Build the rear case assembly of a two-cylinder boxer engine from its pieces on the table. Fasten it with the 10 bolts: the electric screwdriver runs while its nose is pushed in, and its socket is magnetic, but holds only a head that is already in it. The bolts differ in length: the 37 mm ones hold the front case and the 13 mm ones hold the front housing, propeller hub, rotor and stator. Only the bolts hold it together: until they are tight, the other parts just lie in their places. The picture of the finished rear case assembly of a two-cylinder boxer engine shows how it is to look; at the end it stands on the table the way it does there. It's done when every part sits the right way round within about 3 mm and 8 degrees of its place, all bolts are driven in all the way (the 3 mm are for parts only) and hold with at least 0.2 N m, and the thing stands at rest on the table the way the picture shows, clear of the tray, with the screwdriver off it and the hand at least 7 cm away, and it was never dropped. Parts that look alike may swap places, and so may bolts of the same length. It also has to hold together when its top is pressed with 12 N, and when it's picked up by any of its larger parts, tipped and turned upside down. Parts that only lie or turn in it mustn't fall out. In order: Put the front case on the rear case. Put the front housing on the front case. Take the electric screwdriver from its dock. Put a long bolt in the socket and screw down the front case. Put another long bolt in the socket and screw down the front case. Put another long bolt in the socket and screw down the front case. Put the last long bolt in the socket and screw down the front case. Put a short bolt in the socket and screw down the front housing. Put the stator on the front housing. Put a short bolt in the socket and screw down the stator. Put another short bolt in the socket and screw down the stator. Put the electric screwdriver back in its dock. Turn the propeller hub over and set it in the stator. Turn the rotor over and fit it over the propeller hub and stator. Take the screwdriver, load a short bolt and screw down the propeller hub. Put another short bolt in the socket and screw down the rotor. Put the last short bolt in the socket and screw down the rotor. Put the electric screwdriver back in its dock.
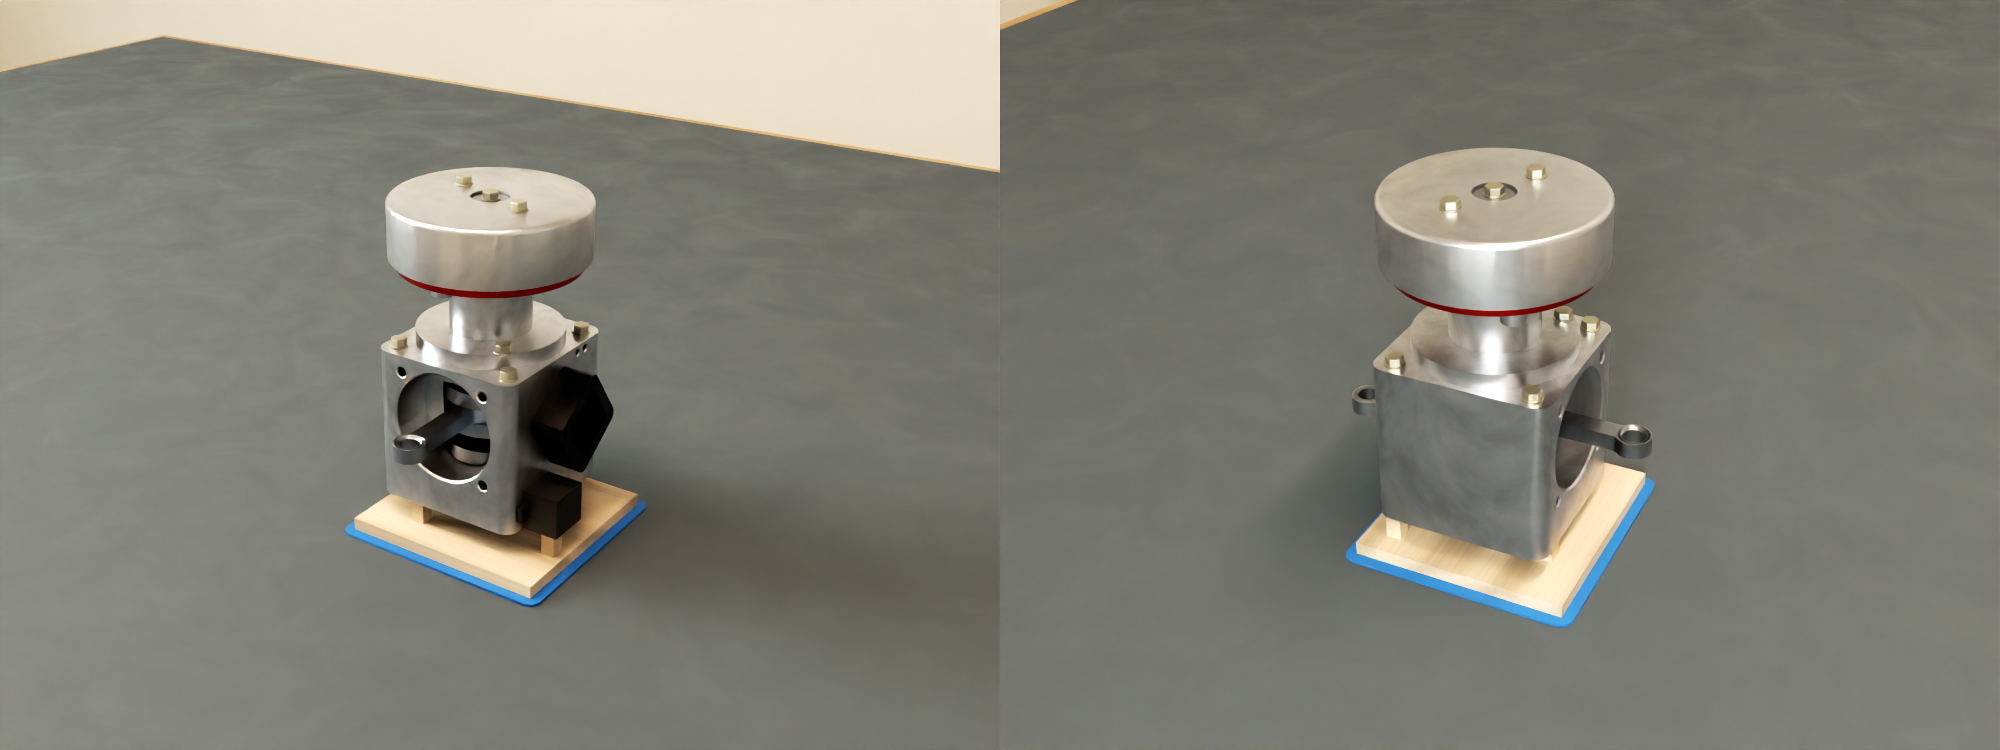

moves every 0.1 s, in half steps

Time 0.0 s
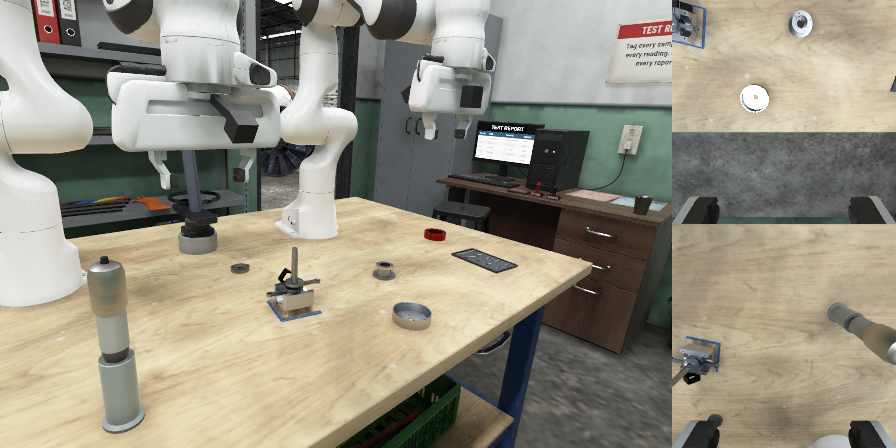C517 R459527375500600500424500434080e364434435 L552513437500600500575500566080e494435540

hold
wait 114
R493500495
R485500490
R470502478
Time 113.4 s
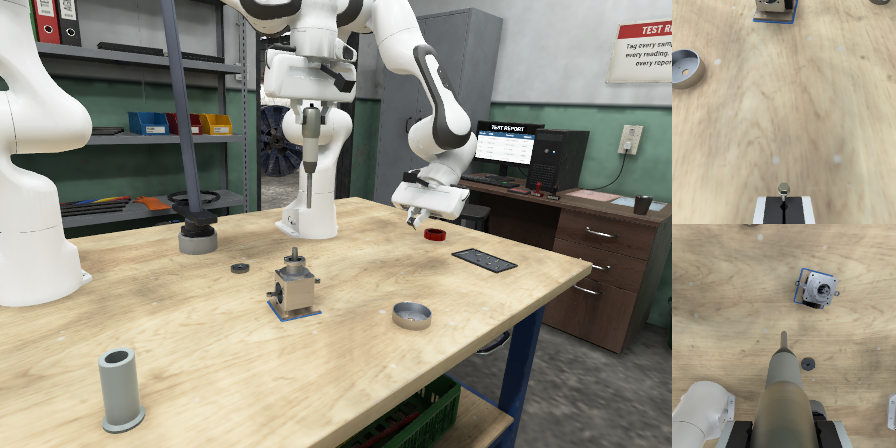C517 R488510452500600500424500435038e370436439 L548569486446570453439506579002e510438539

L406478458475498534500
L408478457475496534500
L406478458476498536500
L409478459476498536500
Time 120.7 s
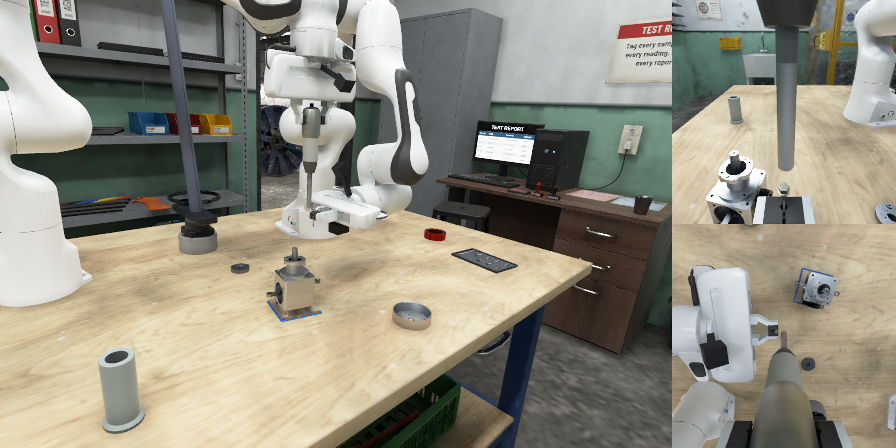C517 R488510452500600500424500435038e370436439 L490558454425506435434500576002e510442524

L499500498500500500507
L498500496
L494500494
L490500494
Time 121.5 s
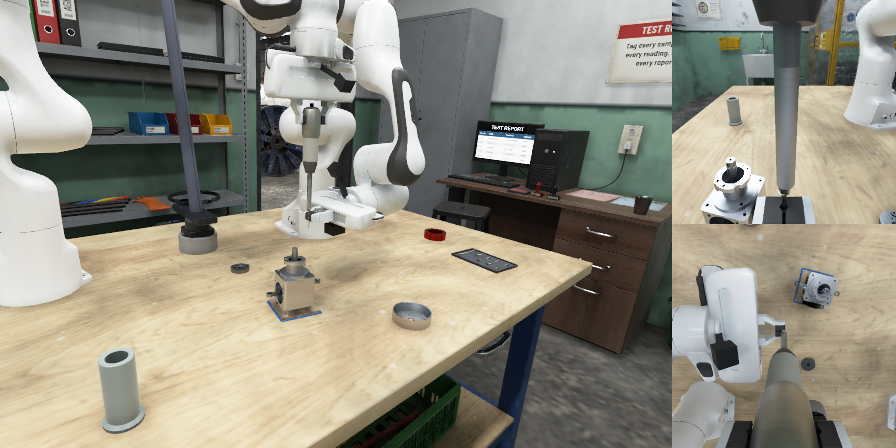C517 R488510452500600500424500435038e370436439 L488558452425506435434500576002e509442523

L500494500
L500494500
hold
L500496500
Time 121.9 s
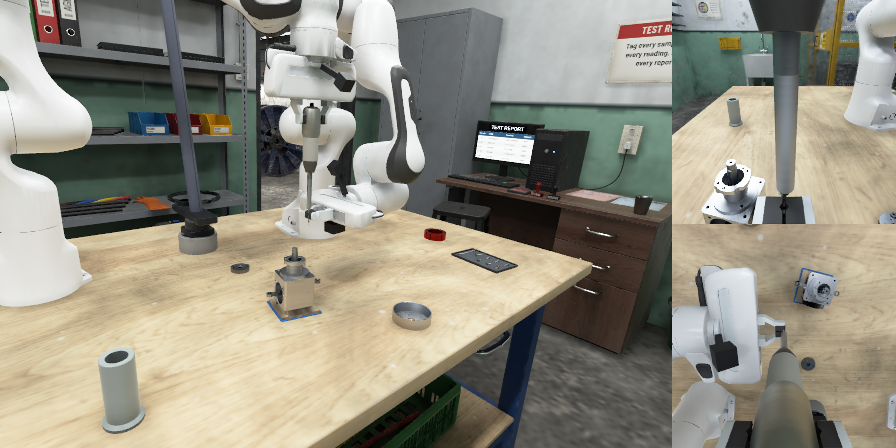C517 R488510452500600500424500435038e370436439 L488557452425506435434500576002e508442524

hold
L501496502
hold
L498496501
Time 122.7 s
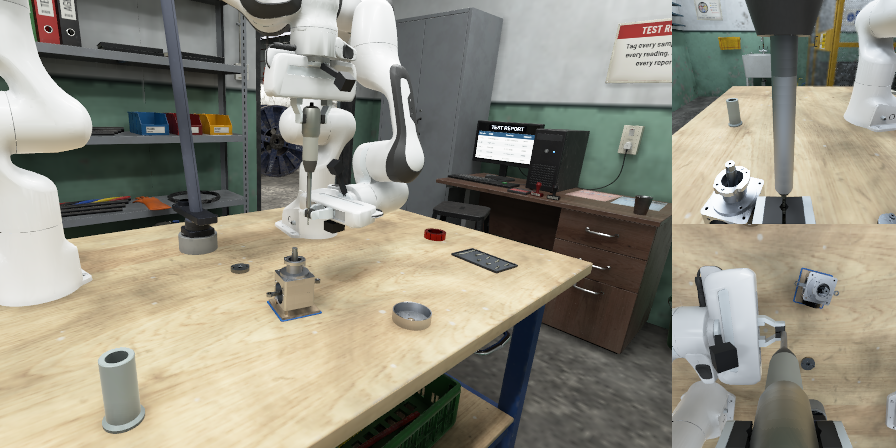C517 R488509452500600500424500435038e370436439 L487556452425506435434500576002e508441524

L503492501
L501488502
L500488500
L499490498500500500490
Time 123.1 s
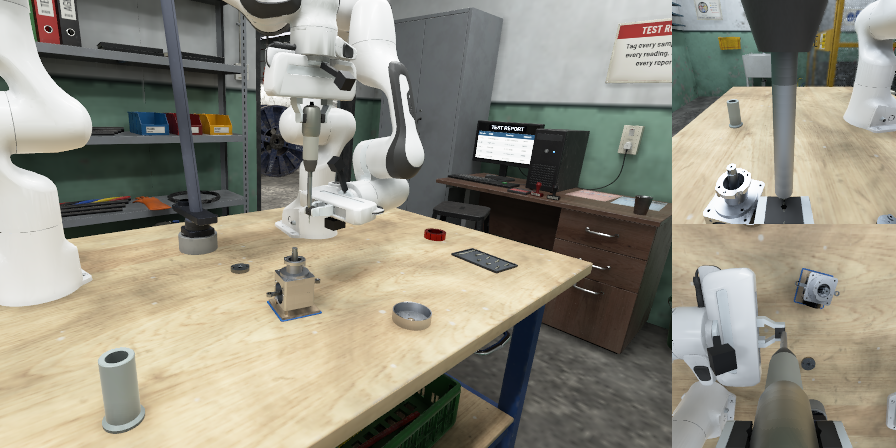C517 R488509452500600500424500435037e370436440 L488555452425506435434500576001e506440526

hold
hold
L500498500498500501500
L501502502
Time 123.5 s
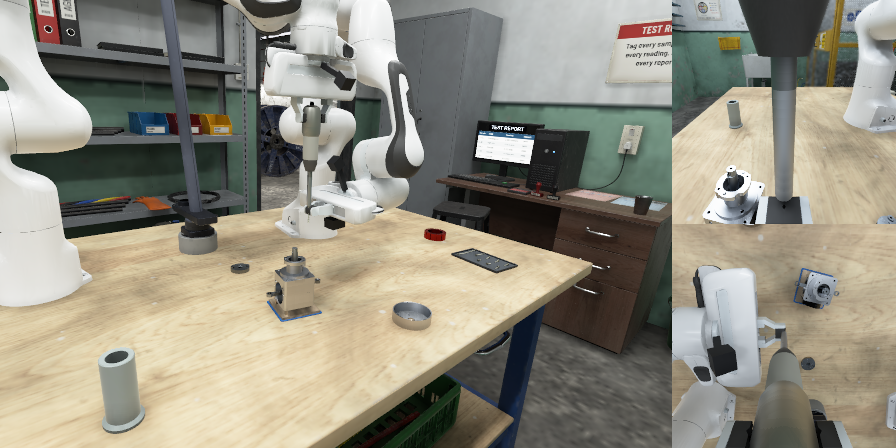C517 R488509452500600500424500435038e370436439 L487555452425506435435500576000e506440526

L501504502
hold
R500502500 L500500500
hold
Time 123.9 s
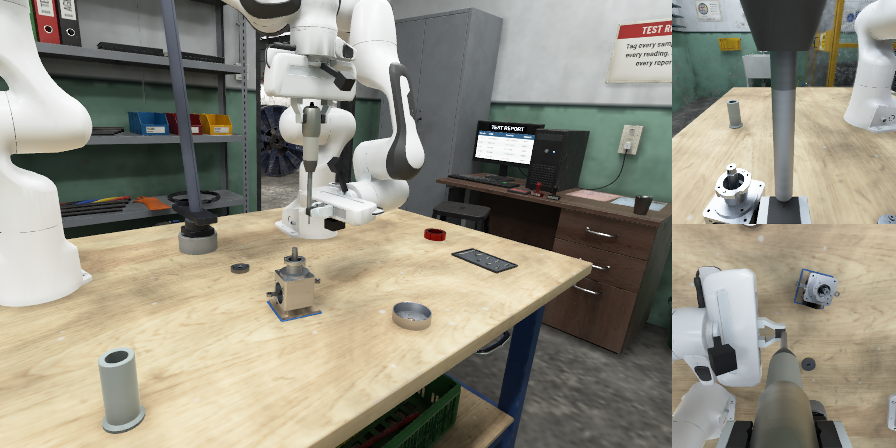C517 R488509452500600500424500435038e370436440 L487555452425506435435500576000e507441525

hold
hold
hold
L500500500500500500514
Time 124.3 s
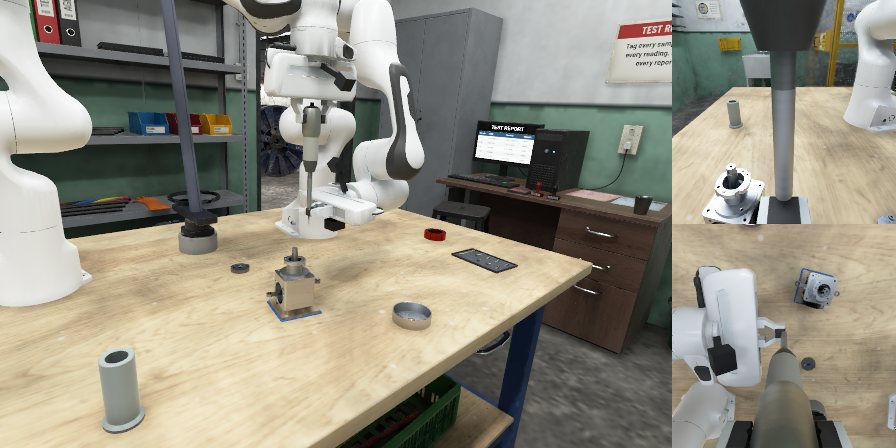C517 R488510452500600500424500435038e370436439 L487555452425506435434500576000e507441525

hold
L500502500
hold
L503502501
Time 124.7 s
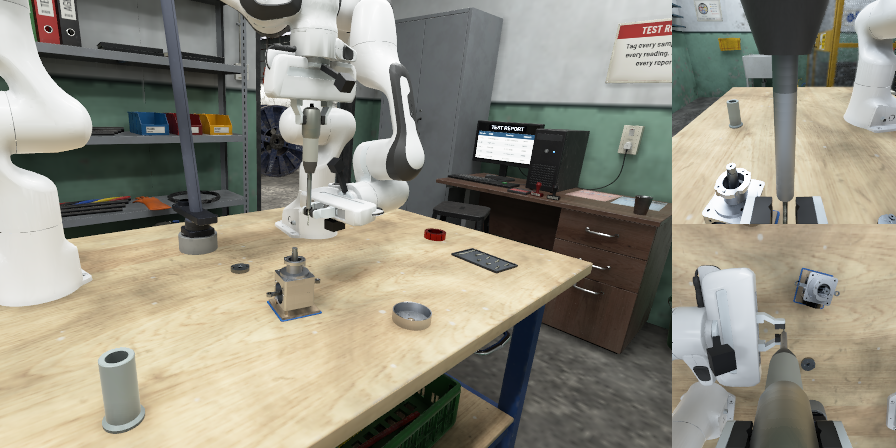C517 R488510452500600500424500435038e370436439 L487556452425506435435500576014e507441525

L505502504
L509502509
L514502513
L517502514
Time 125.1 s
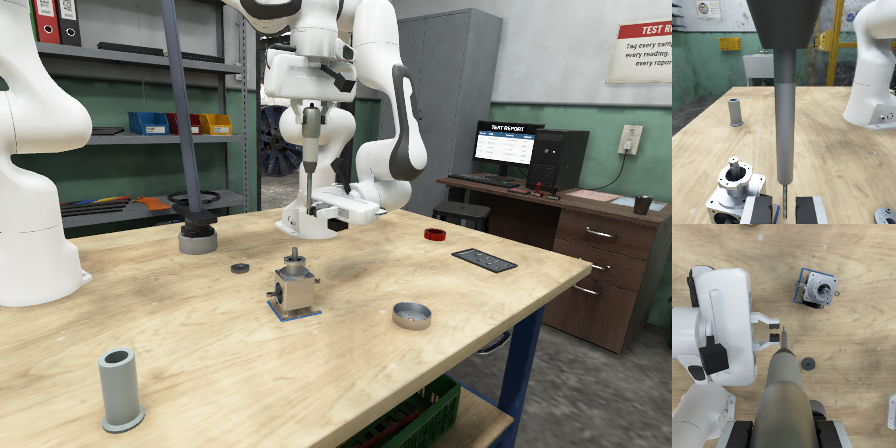C517 R488510452500600500424500435038e370436439 L490556454425506435434500575014e508441525

L513502511
L508502507
hold
hold
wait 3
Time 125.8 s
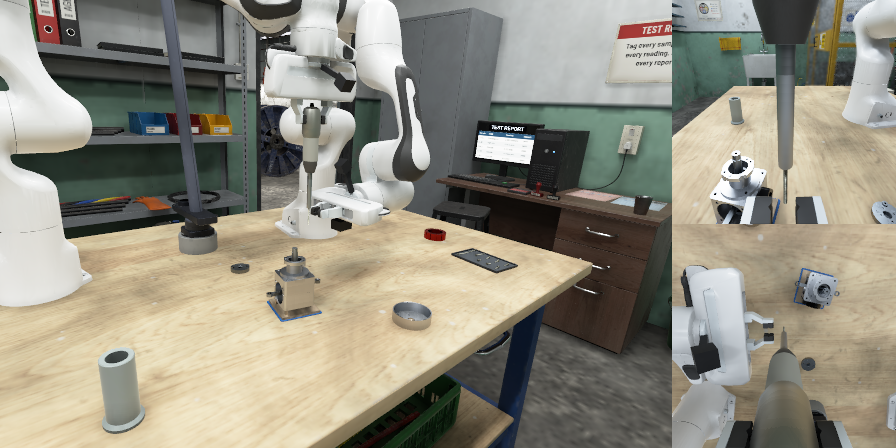C517 R488510452500600500424500435038e370436439 L491556455425506435434500576014e509441526

hold
hold
hold
hold
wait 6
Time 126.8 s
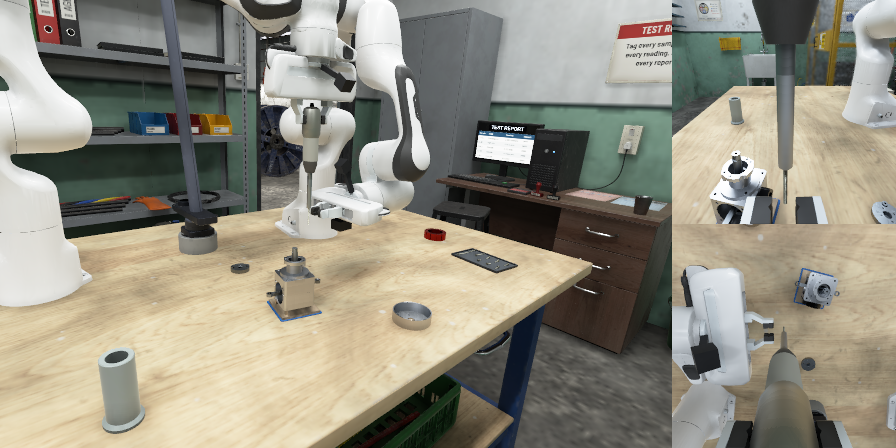C517 R488510452500600500424500435038e370436439 L491556455425506435434500576014e509441526

hold
hold
hold
hold
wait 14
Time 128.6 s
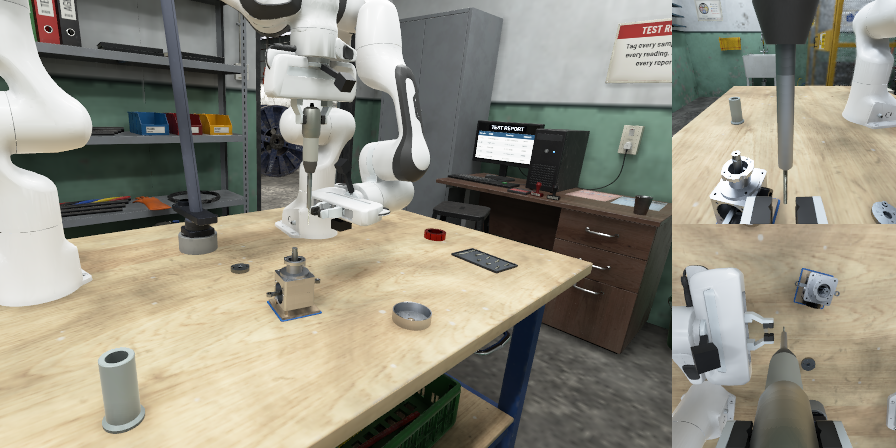C517 R488510452500600500424500435038e370436439 L491556455425506435435500576014e509441526

hold
hold
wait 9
R500498496 L505500504
R499500487 L511500508503500496500
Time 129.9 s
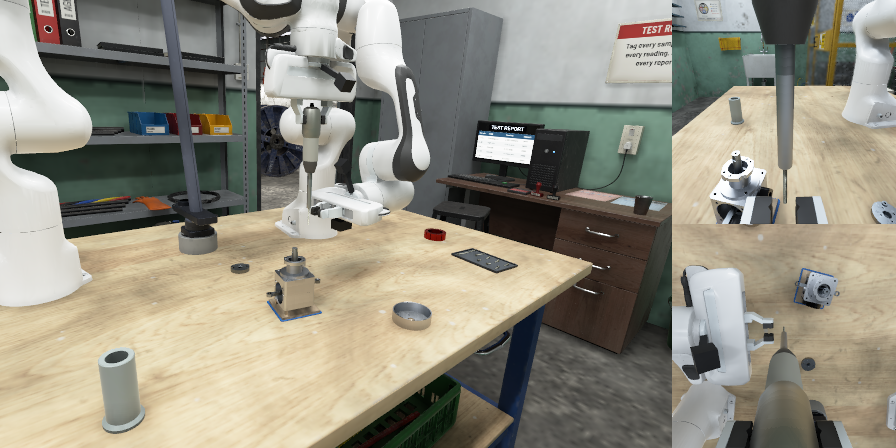C517 R488510452500600500424500434038e370436439 L492556455425506435435500576014e509441526

R496502472 L525502516505500493500
R494504460 L539506522508500489500
R493506449 L557508533512500484500
R494510444 L568508540516500480500
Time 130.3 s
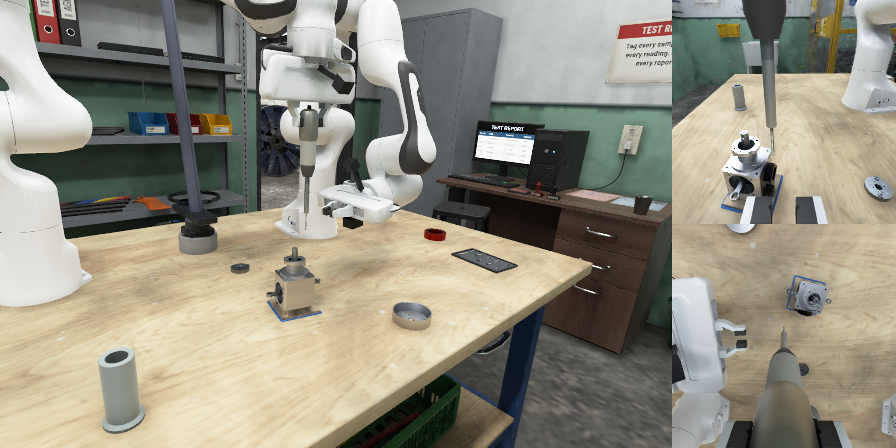C517 R487511444500600500424500434038e369435440 L499557460425515435435500576014e508439530

R494516451 L579510544519500476500
R494524460 L581514544518502474500
R496532477 L585514542520502473500
R499540489 L586512544520500473500
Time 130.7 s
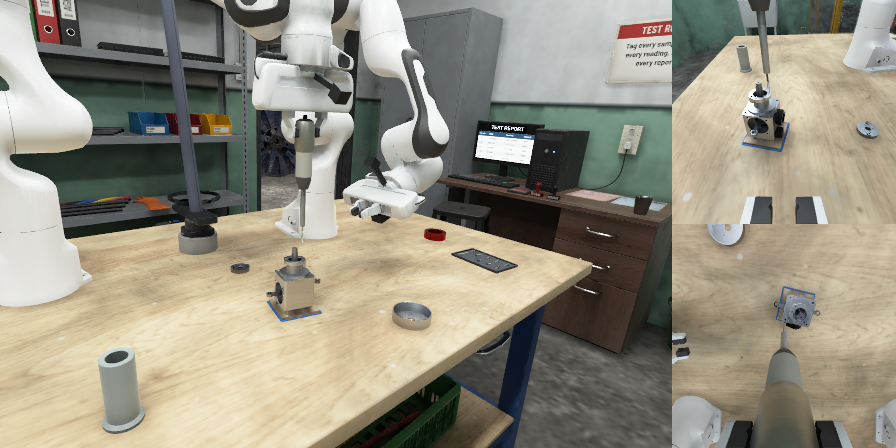C517 R486516435500600501424500435038e369435438 L516560470430536439435502576014e505437537

R501540497 L586512544520500473500
R500536500 L585516542521502475500
R501526502 L586516540522502474500
R500516500 L587516541521502472500
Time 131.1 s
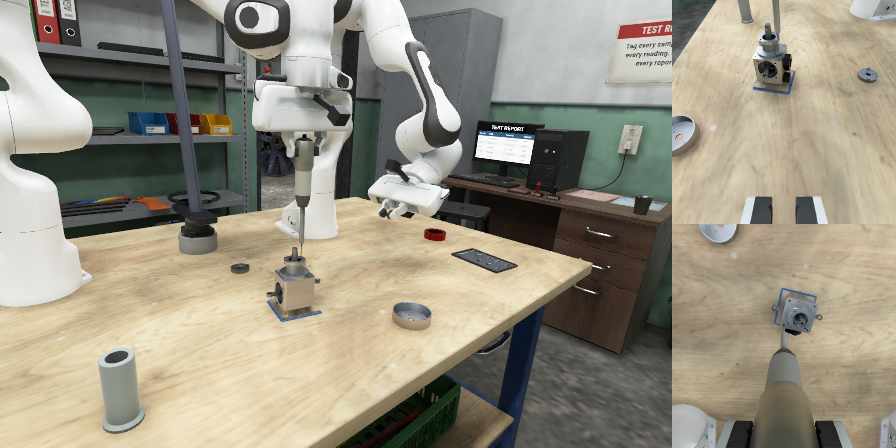C517 R486524435500600500424500435038e372436436 L534563479438557446436502577014e505436541

R500506500 L589514542520502473500
R500502500 L589518542520502473500
L589520542520502473500
L589520542521502475500
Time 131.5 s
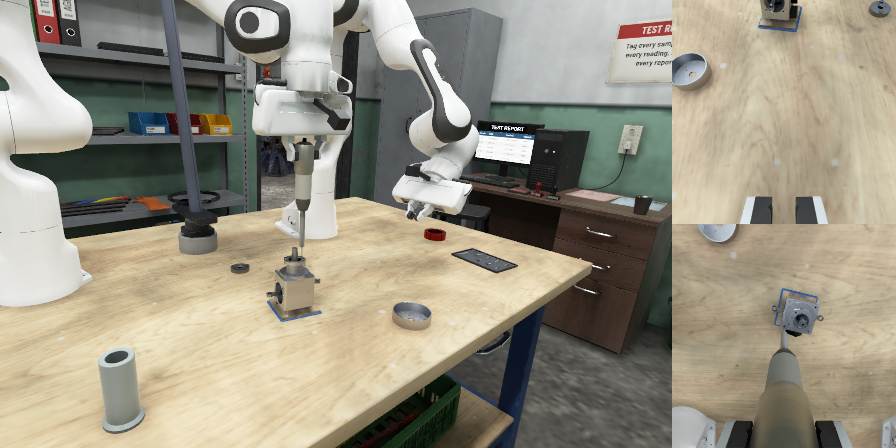C517 R486526435500600500424500435038e372436435 L553566488449574456438504578014e508437541

L589522542522502474500
L589522542521500472500
L587524541520502473500
L585526542521502475500
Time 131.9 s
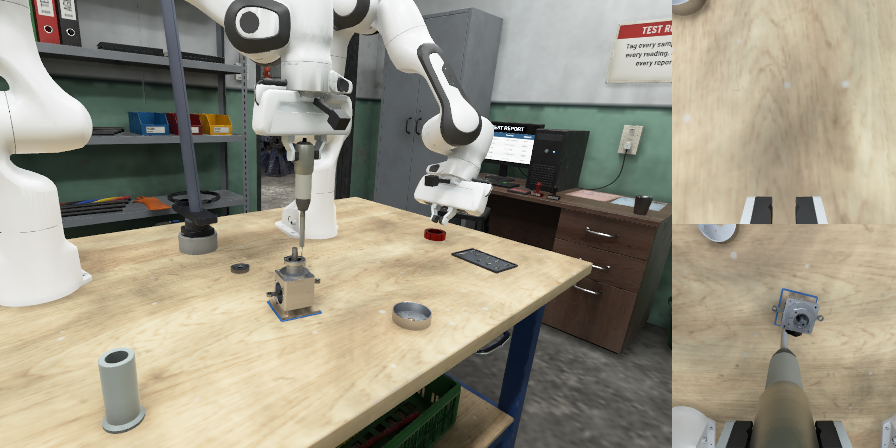C517 R486526435500600500424500435038e372436435 L572571497464588468439503579014e514439539

L585530542522502474500
L585532542521502472500
L583536539521502472500
L581540540522502474500
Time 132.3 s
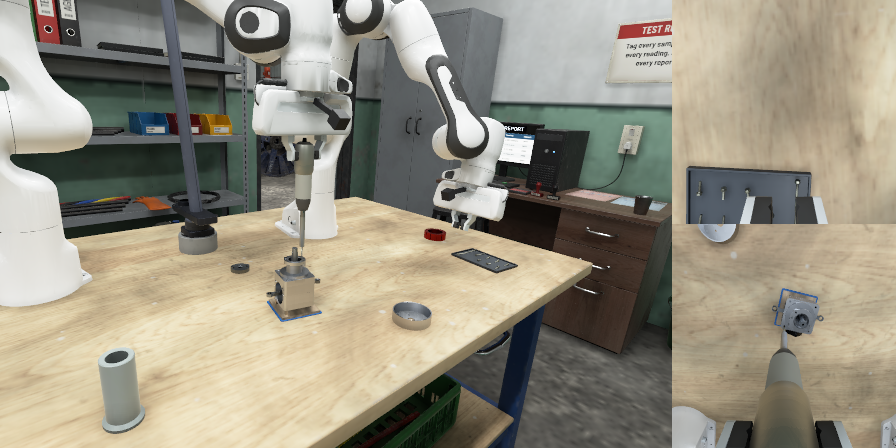C517 R486526435500600500424500435038e372436435 L589577506480596483441502581014e521443535

L577542536521502475500
L573544533519502476500
L558542527516502480500
L541538521512502484500
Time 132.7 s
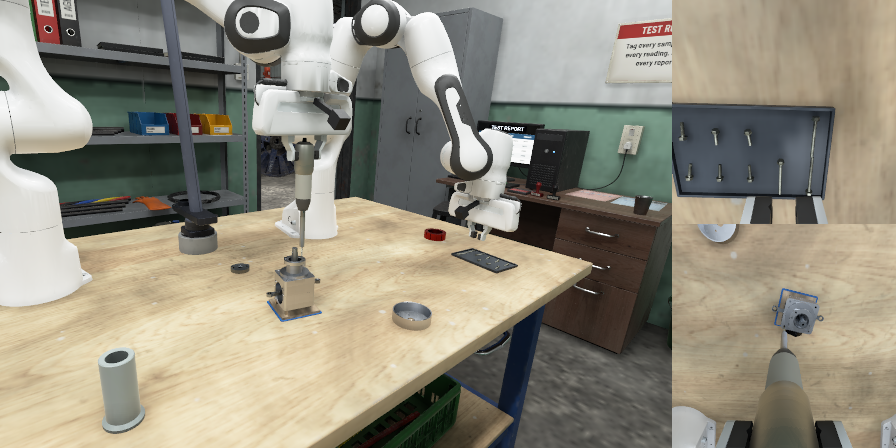C517 R486526435500600500424500435038e372436435 L604586513495600497442500582014e530450529

L525528512508500489500
L511520503
L503510501
hold
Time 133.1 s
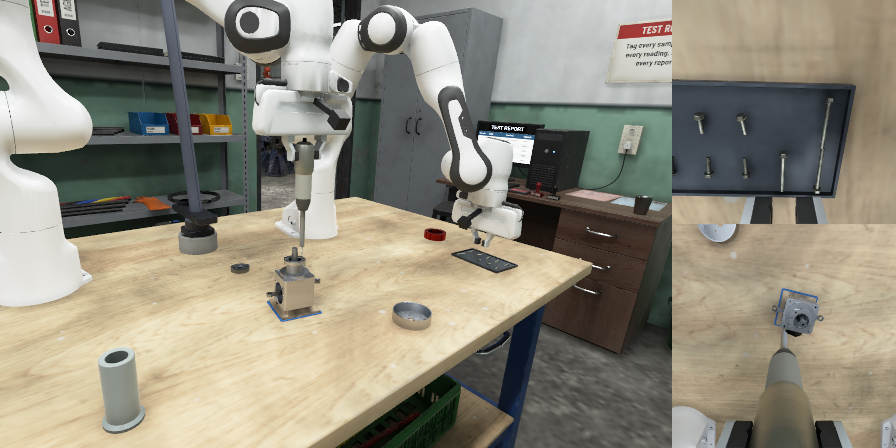C517 R486526435500600500424500435038e372436435 L608590515499600500442500582014e533453526

hold
hold
hold
hold
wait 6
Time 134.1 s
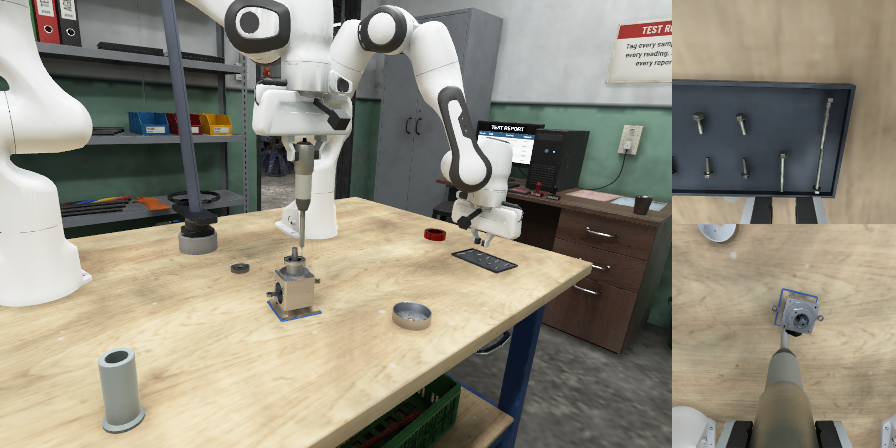C517 R486526435500600500424500435038e372436435 L607590515500600500442500582014e533453526

hold
hold
hold
hold
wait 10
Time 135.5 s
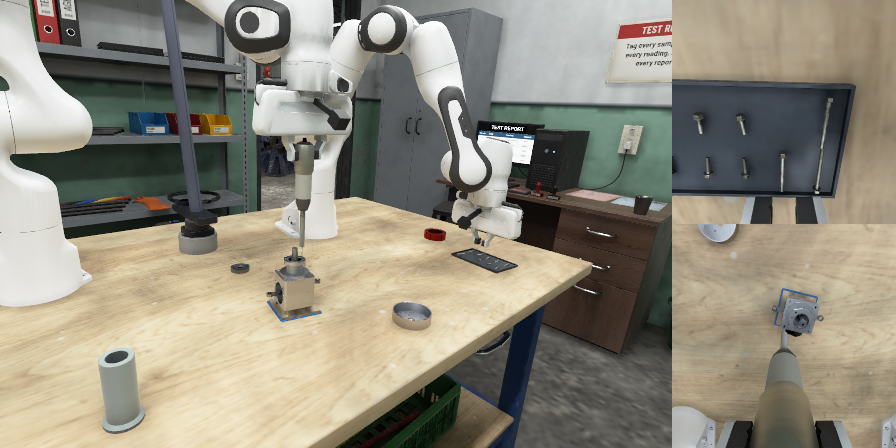C517 R486526435500600500424500435038e372436435 L607590515500600500442500582014e533453526

hold
hold
hold
hold
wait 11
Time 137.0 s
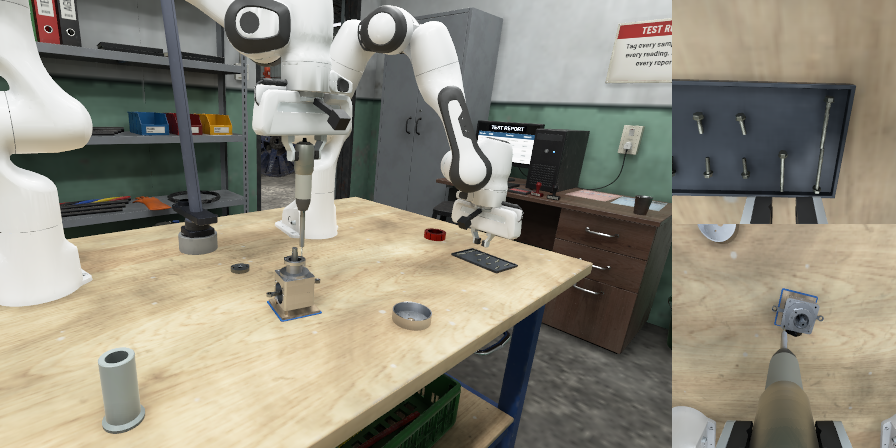C517 R486526435500600500424500435038e372436435 L607590515500600500442500582014e533453526

hold
hold
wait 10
R499502498
R499510498
